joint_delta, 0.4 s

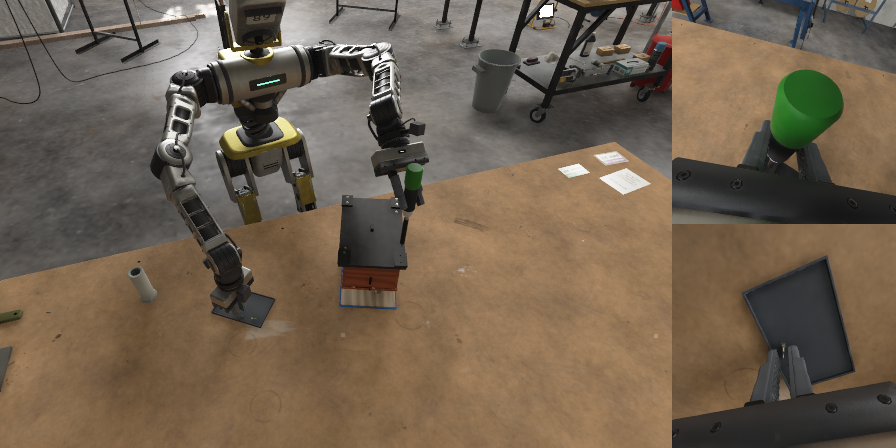R joints 83 28 -118 41 -69 65 156, 582 -316 32, 0 0 -100, -57 82 0, 12. L joints 110 9 -111 47 -92 45 35, 742 75 377, 78 -14 -61, -17 -98 0, 29. Torso joints 403. Base. Camera 1238 -380 960, -62 34 -71, 48 88 0

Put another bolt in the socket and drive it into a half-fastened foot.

R476485505467504492478500 L486505487518478479530471 B500500500
